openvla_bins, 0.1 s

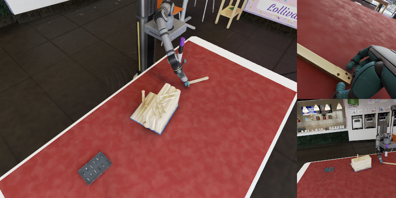R 279 -113 1291, 34 48 81, 34 74 -58, 18, tips 14 18 91, 14 61 92, 6 36 63. Base. Camera 946, 1 -61 -79

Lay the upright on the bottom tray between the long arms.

128 128 128 128 128 128 57 128 128 128 128 128 128 128 128 128 128 128 128
